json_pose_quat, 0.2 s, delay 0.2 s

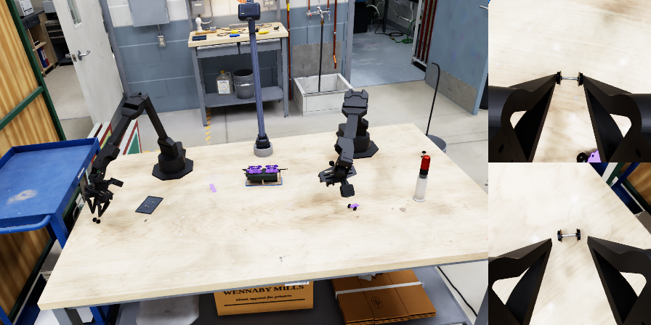R 417 -753 43, 30 -24 -93, -64 -77 -1, 45. L 414 246 59, -54 -9 -84, -17 99 1, 32. Camera 1719 -132 1003, -85 1 -52, 7 99 -9
{"right": {"position": [0.417, -0.753, 0.043], "rotation": [0.063, 0.923, -0.334, 0.183], "gripper": 0.045}, "left": {"position": [0.414, 0.246, 0.059], "rotation": [0.284, 0.084, -0.955, 0.022], "gripper": 0.032}}

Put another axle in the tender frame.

{"right": {"position": [0.420, -0.756, 0.037], "rotation": [0.063, 0.923, -0.334, 0.181]}, "left": {"gripper": 0.029}}
